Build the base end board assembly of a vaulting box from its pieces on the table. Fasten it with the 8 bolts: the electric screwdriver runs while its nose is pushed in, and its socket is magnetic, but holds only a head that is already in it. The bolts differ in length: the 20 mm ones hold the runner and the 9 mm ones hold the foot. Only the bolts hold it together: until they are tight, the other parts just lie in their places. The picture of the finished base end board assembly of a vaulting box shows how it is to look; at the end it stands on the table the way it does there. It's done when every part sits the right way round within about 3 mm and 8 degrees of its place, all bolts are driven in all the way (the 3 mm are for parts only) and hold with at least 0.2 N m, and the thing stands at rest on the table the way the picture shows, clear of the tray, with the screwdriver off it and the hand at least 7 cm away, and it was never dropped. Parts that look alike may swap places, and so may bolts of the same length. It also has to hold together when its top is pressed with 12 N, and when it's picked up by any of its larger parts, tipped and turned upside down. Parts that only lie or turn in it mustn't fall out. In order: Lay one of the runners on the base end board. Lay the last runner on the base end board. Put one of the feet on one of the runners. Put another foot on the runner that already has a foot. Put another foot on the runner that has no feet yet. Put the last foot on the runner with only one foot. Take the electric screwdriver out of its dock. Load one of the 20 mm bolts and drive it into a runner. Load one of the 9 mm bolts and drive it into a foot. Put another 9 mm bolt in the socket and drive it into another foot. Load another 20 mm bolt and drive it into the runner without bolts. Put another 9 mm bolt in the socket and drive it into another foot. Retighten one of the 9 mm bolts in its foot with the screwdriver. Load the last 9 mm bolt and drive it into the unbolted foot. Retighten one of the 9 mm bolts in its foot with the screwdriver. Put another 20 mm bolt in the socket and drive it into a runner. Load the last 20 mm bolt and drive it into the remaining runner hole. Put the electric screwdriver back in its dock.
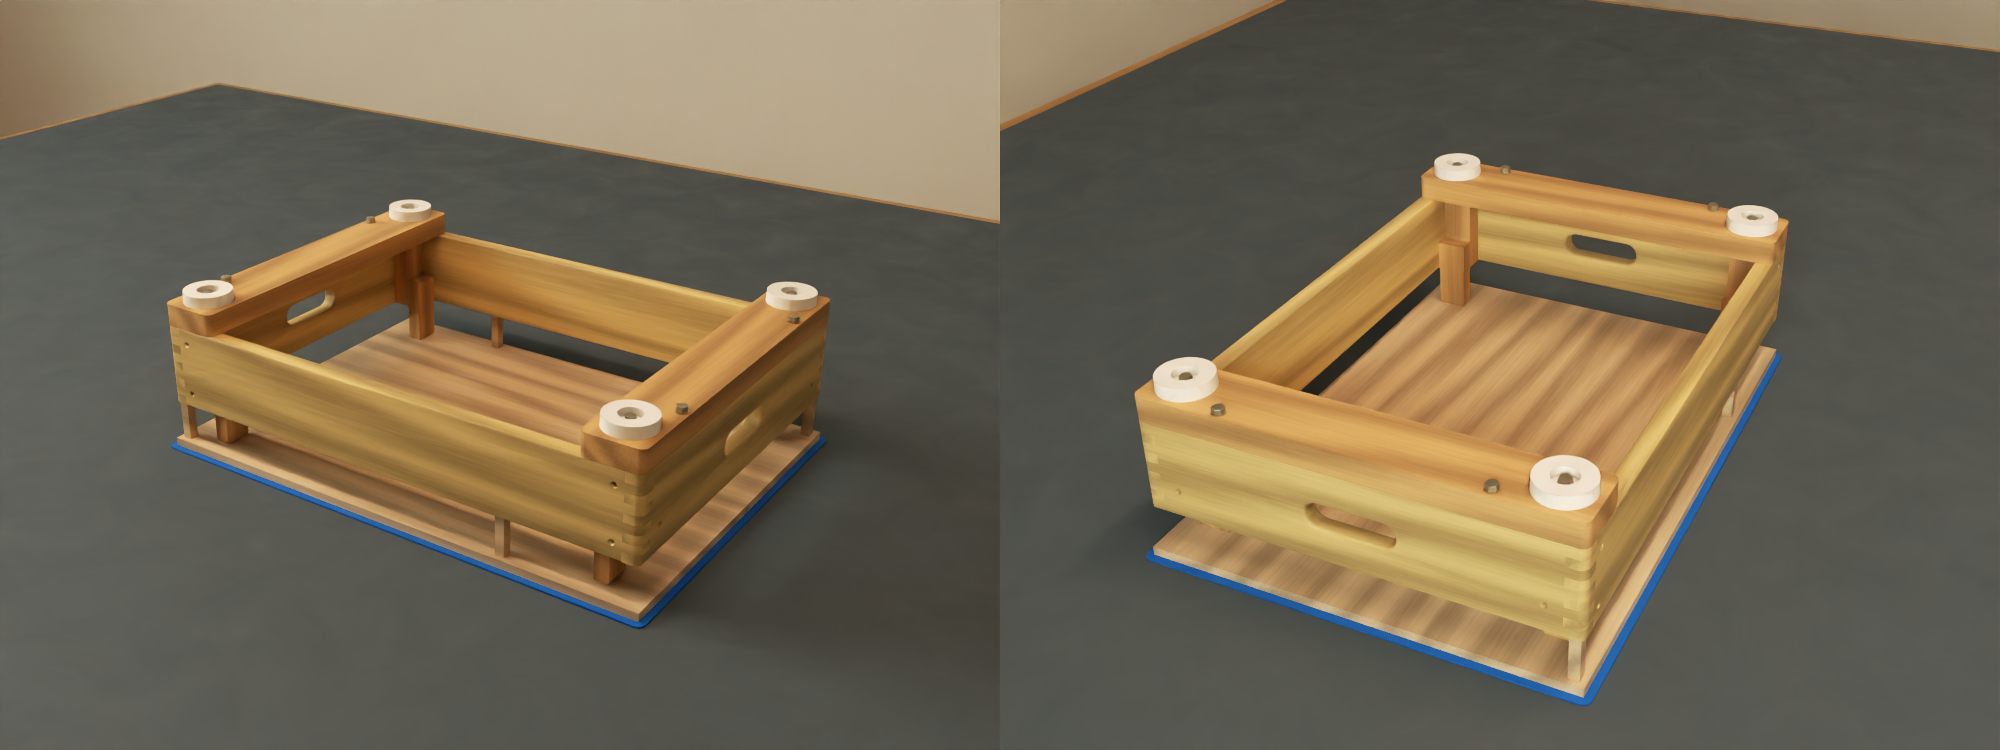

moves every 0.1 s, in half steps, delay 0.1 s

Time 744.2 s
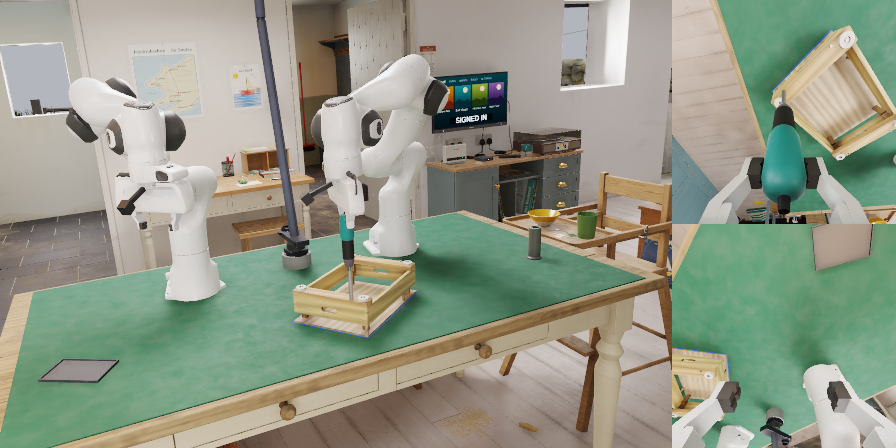C516 R390581567500600499407501536078e327515668 L502586570501600500475500597035e557514674

L500494500
hold
L500490500
L498478499
L500464500
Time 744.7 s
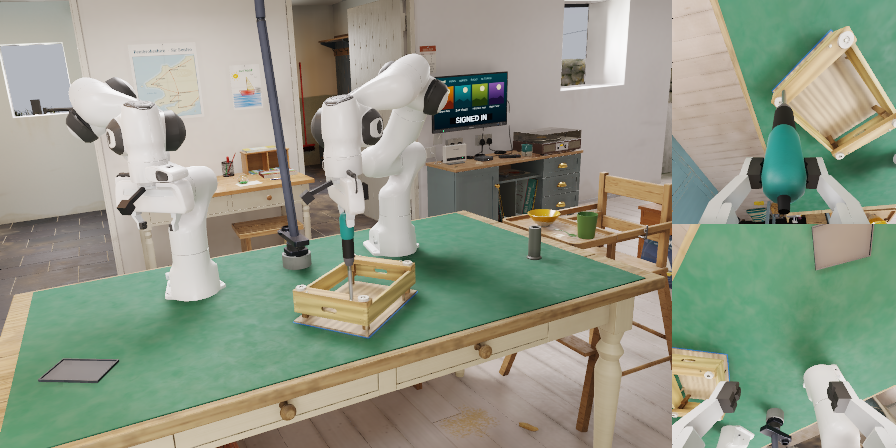C516 R390581567500600499407501536078e327515668 L502584570501600500475500597035e557513675

L500462500
L501468498
L500480500
hold
hold
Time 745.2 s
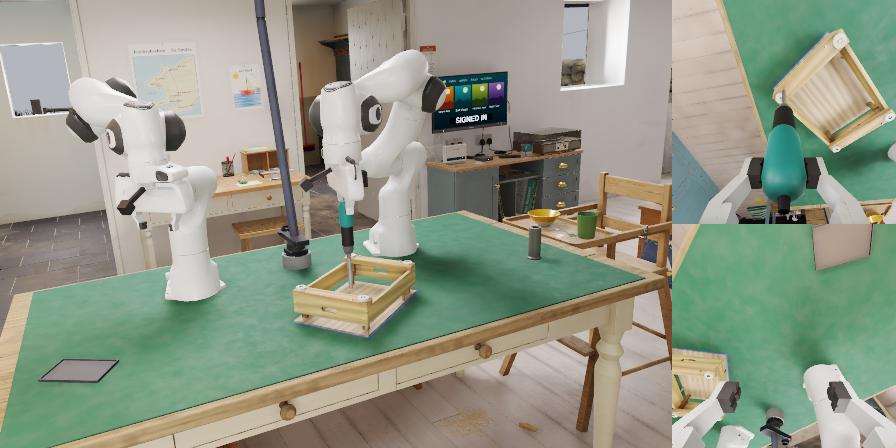C516 R390581567500600499407501536078e327515668 L502578570501600500475500597035e556512676

hold
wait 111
L507486505500498500500
L518474510500494500500
L541478527500484500500
L566494549500476500500
